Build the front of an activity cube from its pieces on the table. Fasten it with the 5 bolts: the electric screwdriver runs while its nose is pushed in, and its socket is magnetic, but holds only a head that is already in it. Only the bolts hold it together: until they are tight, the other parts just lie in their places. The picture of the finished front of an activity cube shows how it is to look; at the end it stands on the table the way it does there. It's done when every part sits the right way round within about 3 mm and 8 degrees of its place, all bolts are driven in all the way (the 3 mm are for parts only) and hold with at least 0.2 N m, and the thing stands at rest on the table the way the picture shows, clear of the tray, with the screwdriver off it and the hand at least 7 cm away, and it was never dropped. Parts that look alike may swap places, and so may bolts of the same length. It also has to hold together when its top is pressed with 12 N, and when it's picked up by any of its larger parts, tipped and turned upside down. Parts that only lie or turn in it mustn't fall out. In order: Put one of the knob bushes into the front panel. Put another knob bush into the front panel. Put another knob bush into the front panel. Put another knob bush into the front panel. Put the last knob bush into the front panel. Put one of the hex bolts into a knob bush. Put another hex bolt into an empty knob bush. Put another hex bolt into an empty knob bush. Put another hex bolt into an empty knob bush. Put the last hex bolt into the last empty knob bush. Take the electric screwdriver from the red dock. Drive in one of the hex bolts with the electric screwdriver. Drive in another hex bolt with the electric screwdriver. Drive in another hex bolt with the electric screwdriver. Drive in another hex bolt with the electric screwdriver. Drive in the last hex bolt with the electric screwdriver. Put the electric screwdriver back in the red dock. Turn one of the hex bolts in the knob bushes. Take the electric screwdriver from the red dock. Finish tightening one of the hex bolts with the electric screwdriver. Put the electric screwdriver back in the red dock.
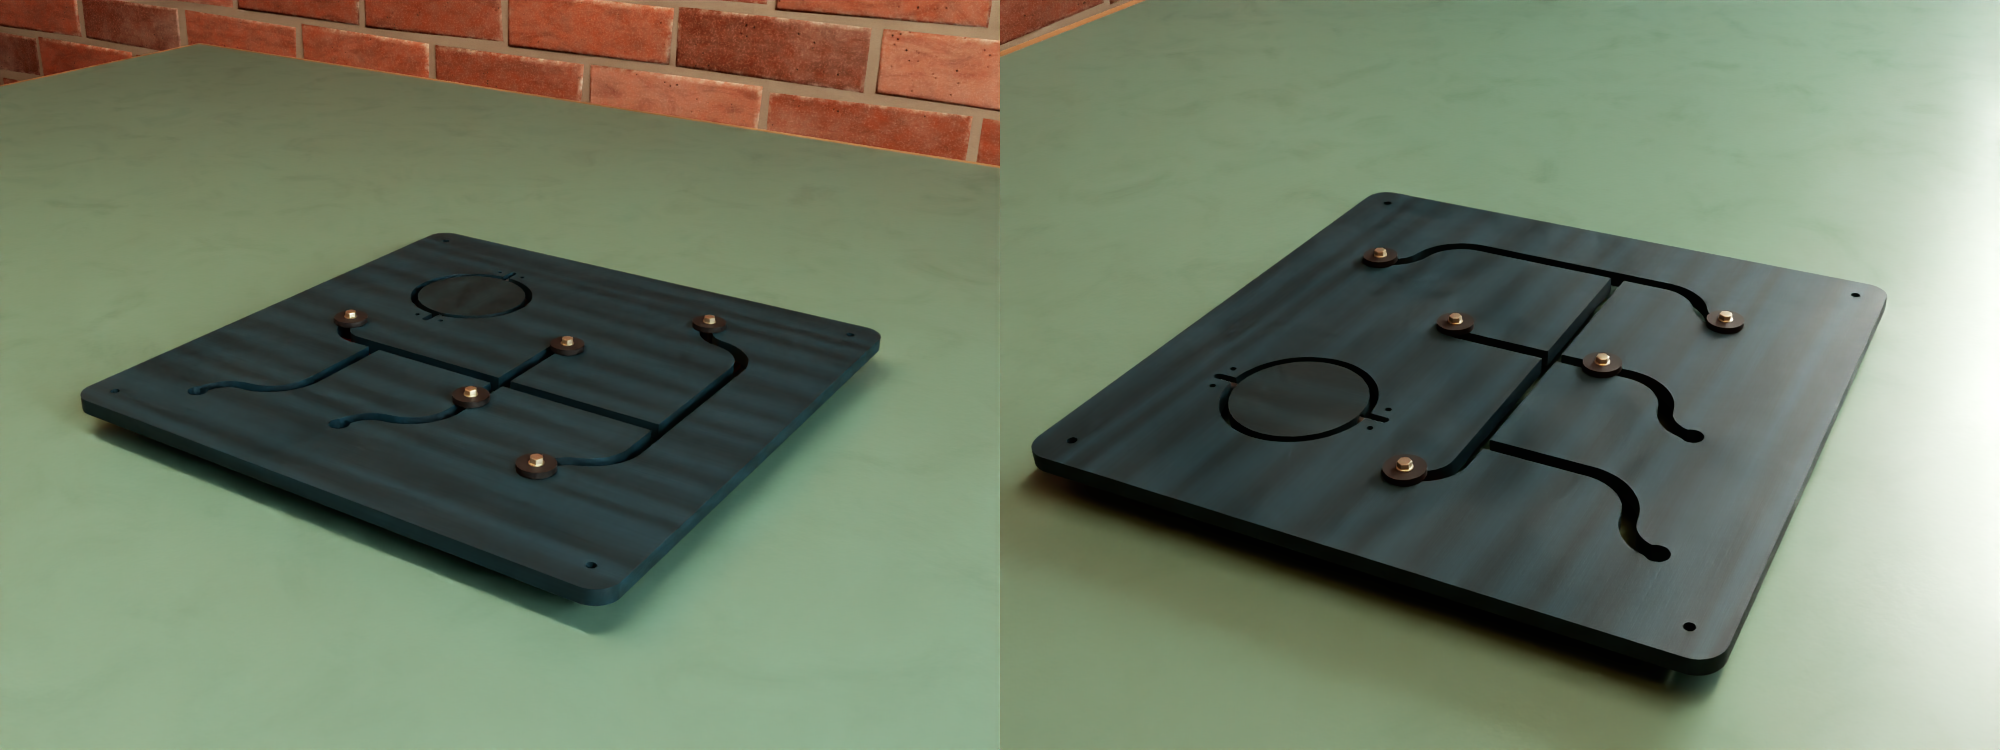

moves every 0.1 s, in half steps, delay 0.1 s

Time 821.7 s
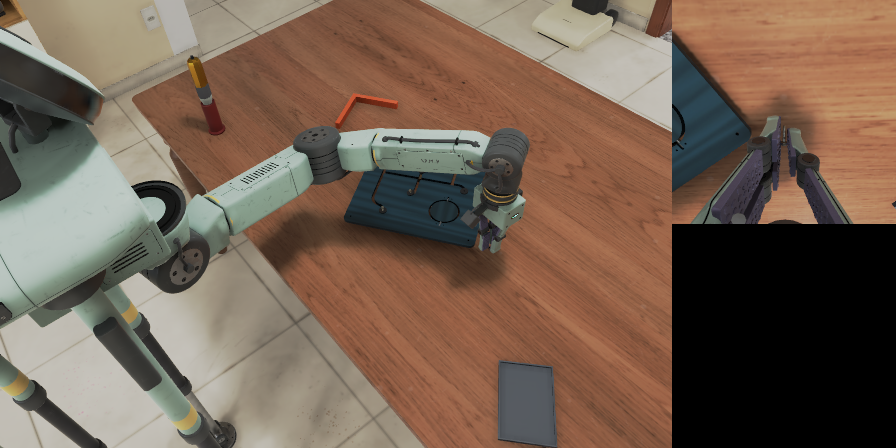C549 R552737435500600500561500421006e468694461

R501504594502436500500
R499508593502440500500
R498518570502454500500e485502514
R499526548502468500500
R499522525502482500500
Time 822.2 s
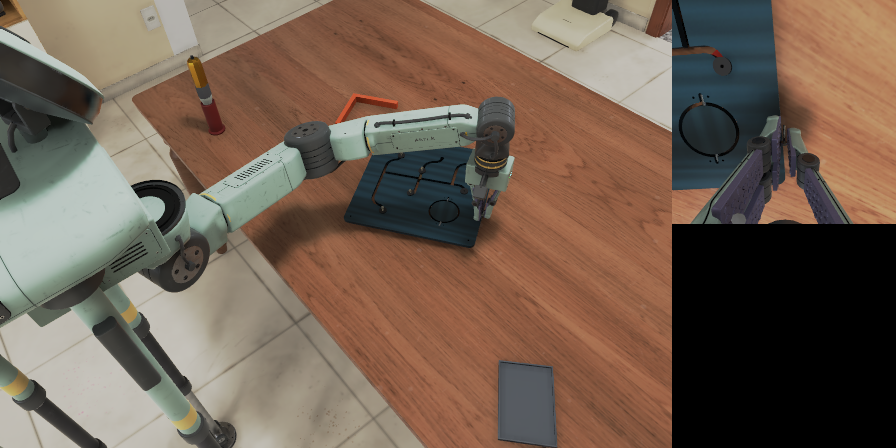C549 R552740457500600501592500461006e464694466

hold
hold
hold
hold
R500500500
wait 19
R498504500498498500500
R498508498
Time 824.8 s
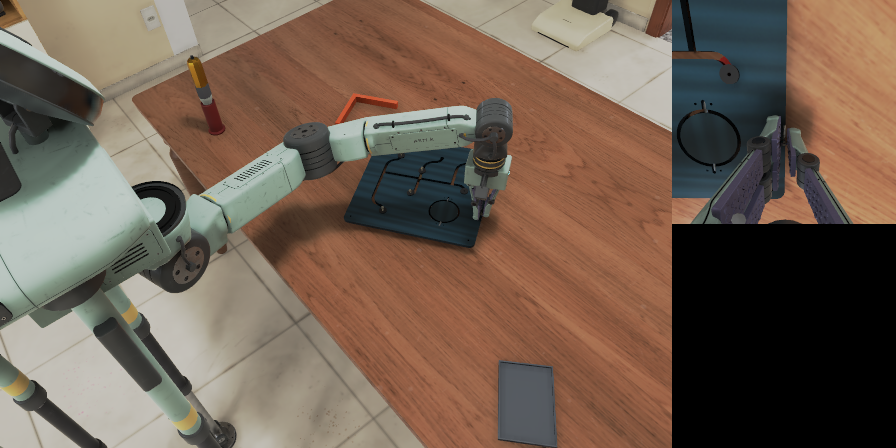C549 R552742459500600501594500466006e463695466

R498508500
R500506500
hold
R500502500500500500515
R500500500500500500507
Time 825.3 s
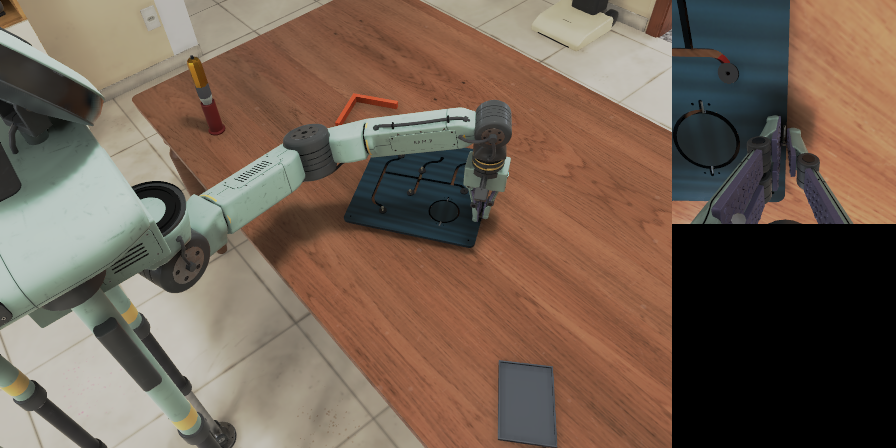C549 R552743459500600500594500467006e463696466

hold
hold
hold
hold
hold
